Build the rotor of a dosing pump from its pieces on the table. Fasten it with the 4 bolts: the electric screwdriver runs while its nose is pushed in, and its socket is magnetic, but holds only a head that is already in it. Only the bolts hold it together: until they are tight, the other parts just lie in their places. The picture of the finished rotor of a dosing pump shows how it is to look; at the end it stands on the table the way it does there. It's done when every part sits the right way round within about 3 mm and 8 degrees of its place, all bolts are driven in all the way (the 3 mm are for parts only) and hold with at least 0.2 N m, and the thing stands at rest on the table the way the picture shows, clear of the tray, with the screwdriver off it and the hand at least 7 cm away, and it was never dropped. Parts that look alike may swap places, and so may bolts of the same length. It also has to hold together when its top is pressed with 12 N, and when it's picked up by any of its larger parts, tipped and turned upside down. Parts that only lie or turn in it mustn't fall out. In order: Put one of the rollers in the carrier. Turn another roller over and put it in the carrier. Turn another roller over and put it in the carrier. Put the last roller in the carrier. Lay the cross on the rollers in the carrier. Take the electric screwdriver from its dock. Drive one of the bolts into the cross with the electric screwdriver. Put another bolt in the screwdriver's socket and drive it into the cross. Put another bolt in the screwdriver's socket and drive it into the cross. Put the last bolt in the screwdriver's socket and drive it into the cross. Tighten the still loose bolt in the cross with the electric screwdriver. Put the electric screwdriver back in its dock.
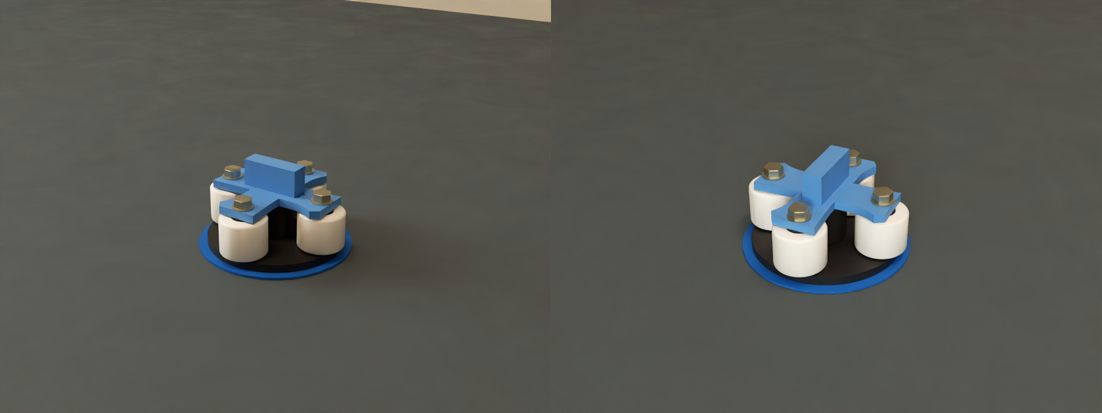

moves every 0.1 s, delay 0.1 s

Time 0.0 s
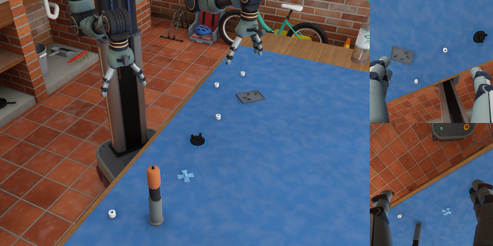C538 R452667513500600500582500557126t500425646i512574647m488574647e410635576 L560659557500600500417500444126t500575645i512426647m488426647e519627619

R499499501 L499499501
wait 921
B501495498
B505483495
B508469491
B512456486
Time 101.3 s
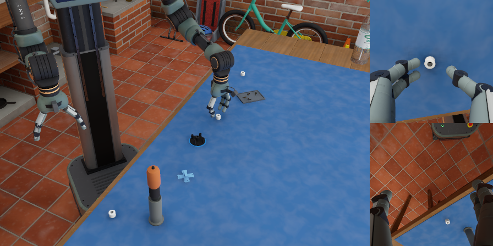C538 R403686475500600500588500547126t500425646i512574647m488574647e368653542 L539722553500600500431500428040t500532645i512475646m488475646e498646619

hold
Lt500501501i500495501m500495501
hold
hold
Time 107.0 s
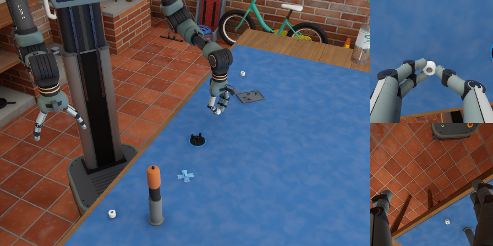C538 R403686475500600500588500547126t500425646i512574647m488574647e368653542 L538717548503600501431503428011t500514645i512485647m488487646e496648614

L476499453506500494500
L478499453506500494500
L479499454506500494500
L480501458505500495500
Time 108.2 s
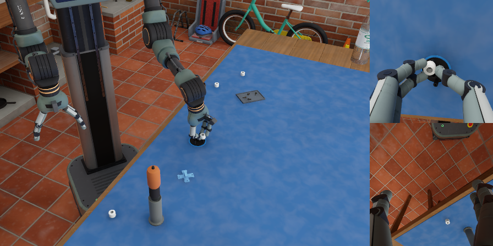C538 R403686475500600500588500547126t500425646i512574647m488574647e368654542 L521720512518597517433524430011t500514645i512485646m488487646e477646572

hold
hold
hold
hold
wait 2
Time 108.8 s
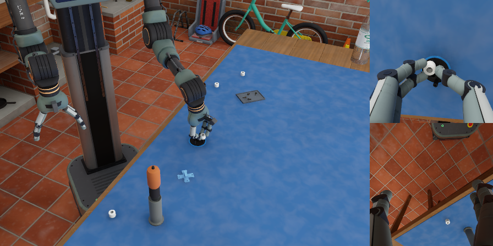C538 R403686475500600500588500547126t500425646i512574647m488574647e368654542 L521720512518597517433524430011t500514645i512485646m488487646e478646572

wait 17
L499500501
L498502500501500498500
L497503500502500496500
L497503500
L499502501t500492497
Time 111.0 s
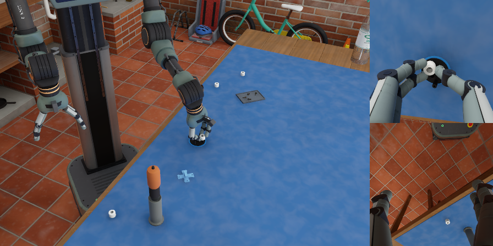C538 R403686475500600500588500547126t500425646i512574647m488574647e368654542 L520721512521596518434528430011t500514645i512485646m488487646e477645571

L501501502499500501500
L502500503498500502500
L502500503496500504500
L502500504494500506500t500491497
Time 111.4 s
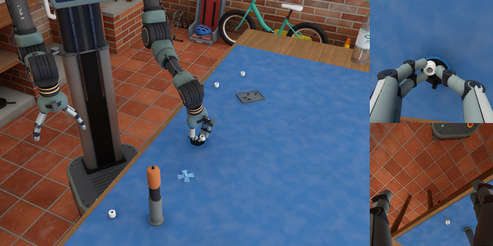C538 R403686475500600500588500547126t500425646i512574647m488574647e368654542 L521722512519597517433525430011t500514645i512485646m488488646e477646571

L502499503492500507500
L502499503491500508500
R499499501 L502500503492500508500
L501500502494500506500
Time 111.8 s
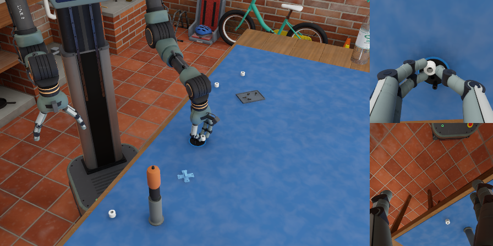C538 R403686475500600500588500547126t500425646i512574647m488574647e368654542 L521722513509599505432510428011t500514645i512486646m488488646e480648577

L499500500499500501500
L499500500502500498500
L499501500
L499502501
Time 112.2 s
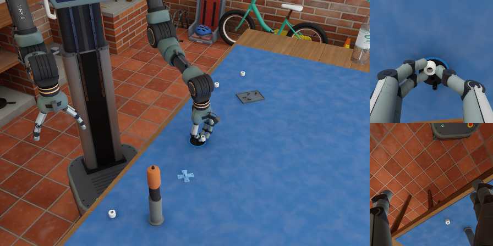C538 R403686475500600500588500547126t500425646i512574647m488574647e368654542 L521723513507600504431508428011t500514645i512486646m488488646e481648579

L500501501499500501500
L500502501498500502500
L500503501498500502500t500491496
L500503501
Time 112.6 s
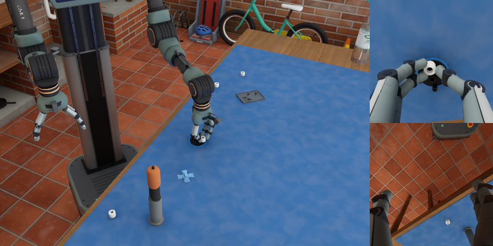C538 R403686475500600500588500547126t500425646i512574647m488574647e368654542 L521724513505600503431506427011t500514645i512486646m488488646e482648579

L499503501499500501500i500509497
L499503501
hold
hold
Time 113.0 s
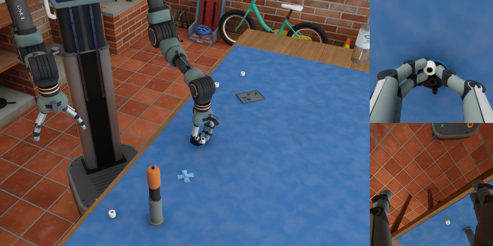C538 R403686475500600500588500547126t500425646i512574647m488574647e368654542 L521726513504600502431504427010t500514645i512485646m488488646e482648579

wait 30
Li500510497
hold
hold
Li500510496
hold
hold
hold
hold
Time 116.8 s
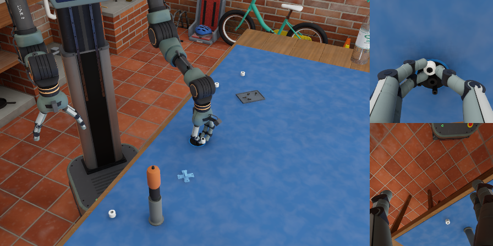C538 R403686475500600500588500547126t500425646i512574647m488574647e368654542 L521726513504600502431504427010t500514645i512486646m488488646e482648579

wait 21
Lt500494498i500507498m500504499
Lt500499500i500502500m500501500
Lt500501500i500499500m500499500
L499500501t500502500i500498500m500498500
Lt500503500i500497500m500497500
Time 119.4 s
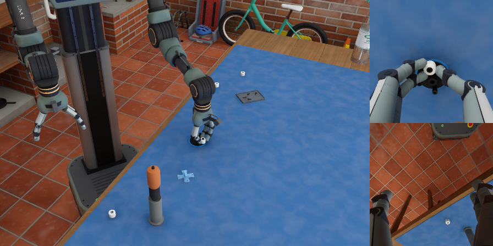C538 R403686475500600500588500547126t500425646i512574647m488574647e368654542 L521726513504600502431504427013t500515646i512484647m488487646e482648579

hold
hold
hold
L500498501t500501500m500499500
L500494501m500498500
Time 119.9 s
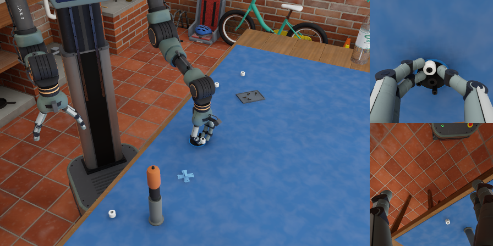C538 R403686475500600500588500547126t500425646i512574647m488574647e368654542 L521726513504600502431504427018t500518646i512482647m488484646e482648579

L500489501t500505500i500496500m500494500
L499484501t500508500i500492500m500491500
L501481505
L506479517500501500500t500505500
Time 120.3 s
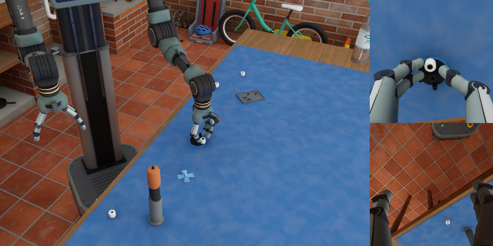C538 R403686475500600500588500547126t500425646i512574647m488574647e368654542 L521722513504600501431504427026t500522646i512479647m488479646e482648580

L512481532
L517488544499501501500
L520495551499502501500
L521499552500502501500
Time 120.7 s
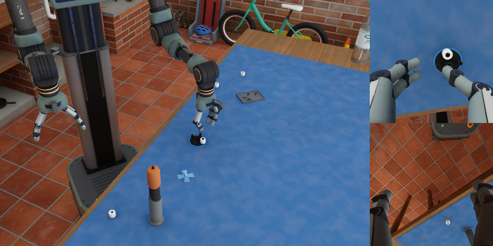C538 R403686475500600501588500547126t500425646i512574647m488574647e368654542 L526715524504600501430503428036t500527646i512474647m488475646e485651592

L521500549500502501500
L521500549
L521500551500502500500
L522500552
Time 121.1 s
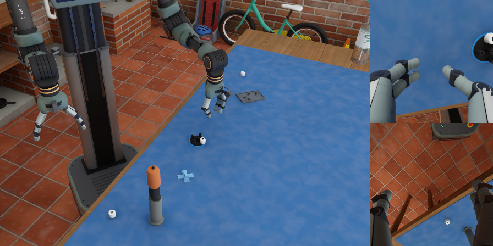C538 R403686475500600500588500547126t500425646i512574647m488574647e368654542 L535715545503600500428502430036t500527646i512474647m488475646e494649613

L522499553500502501500
L521497551500502501500
L520497550
L521498549500502500500
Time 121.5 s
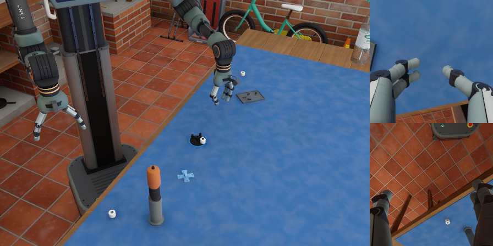C538 R403686475500600500588500547126t500425646i512574647m488574647e368654542 L544715567503600500426502432036t500527646i512474647m488475646e506638634

L521499550
L521499550500502501500
L520499550500502501500
L520498550499502500500
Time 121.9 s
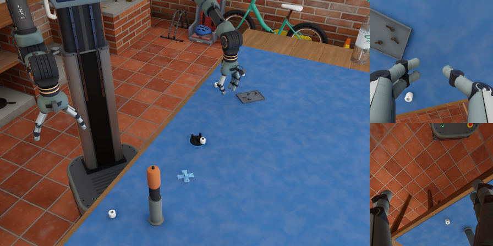C538 R403686475500600500588500547126t500425646i512574647m488574647e368653542 L553715588502600500425502434036t500527646i512474647m488474646e516620648

L520498552499502500500
L521498552
L522499551500501501500
L520499549500502501500
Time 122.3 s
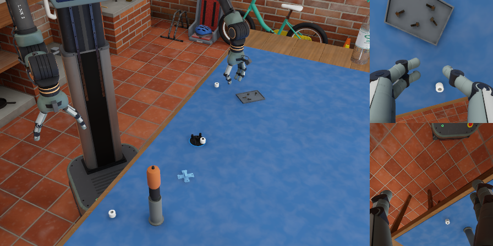C538 R403686475500600500588500547126t500425646i512574647m488574647e368653541 L563715609501600499423500436036t500527646i512474647m488474646e525601653

L519499550500502500500
L518498550500502500500
L519500549500502500500
L518504545
